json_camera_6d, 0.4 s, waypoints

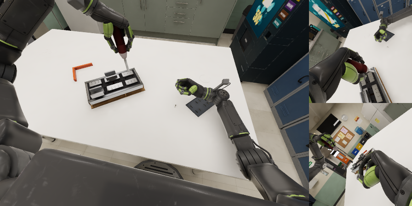R 103 -65 557, -92 28 -27, -38 -80 46, 0, tips 18 43 105, 19 53 108, 7 45 63, -10 43 56, -22 42 51. L -120 -205 436, 0 57 82, -89 38 -26, 26, tips 14 -24 124, 24 -64 125, 6 -66 125, -10 -43 57, -22 -42 51. Base. Head 12 56. Camera 559, 0 -56 -83
{"right": {"position": [0.103, -0.065, 0.557], "rotation": [0.089, -0.523, -0.848, -0.381, -0.804, 0.456], "gripper": 0.000, "thumb": [0.018, 0.043, 0.105], "index": [0.019, 0.053, 0.108], "middle": [0.007, 0.045, 0.063], "ring": [-0.010, 0.043, 0.056], "little": [-0.022, 0.042, 0.051]}, "left": {"position": [-0.120, -0.205, 0.436], "rotation": [0.458, 0.729, -0.508, -0.889, 0.376, -0.263], "gripper": 0.026, "thumb": [0.014, -0.024, 0.124], "index": [0.024, -0.064, 0.125], "middle": [0.006, -0.066, 0.125], "ring": [-0.010, -0.043, 0.057], "little": [-0.022, -0.042, 0.051]}, "base": [0.000, 0.000, 0.000], "head": [0.207, 0.971]}

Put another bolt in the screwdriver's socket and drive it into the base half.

{"right": {"position": [0.103, -0.065, 0.557], "rotation": [0.090, -0.523, -0.848, -0.381, -0.805, 0.456], "gripper": 0.000, "thumb": [0.018, 0.045, 0.104], "index": [0.020, 0.049, 0.105], "middle": [0.007, 0.045, 0.063], "ring": [-0.010, 0.043, 0.056], "little": [-0.022, 0.042, 0.051]}, "left": {"position": [-0.160, -0.209, 0.449], "rotation": [0.458, 0.745, -0.484, -0.887, 0.352, -0.297], "gripper": 0.011, "thumb": [0.015, -0.040, 0.120], "index": [0.022, -0.055, 0.123], "middle": [0.006, -0.058, 0.123], "ring": [-0.010, -0.043, 0.055], "little": [-0.021, -0.041, 0.051]}, "base": [0.000, 0.000, 0.000], "head": [0.207, 0.971]}
